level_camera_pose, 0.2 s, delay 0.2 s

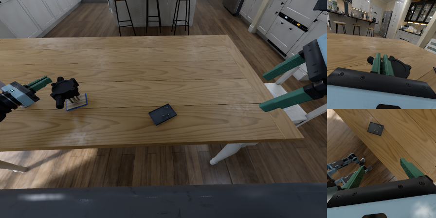R 246 205 206, -37 91 21, 48 0 88, 102. L -503 356 412, 48 5 88, 88 0 -48, 8. Base. Head -1 54. Camera 1253, 0 81 59, 100 0 0
R561551301463591521548500588102 L374589353548505588588500452008 B500500500 E500500

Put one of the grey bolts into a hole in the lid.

L375591352548505588588500452000
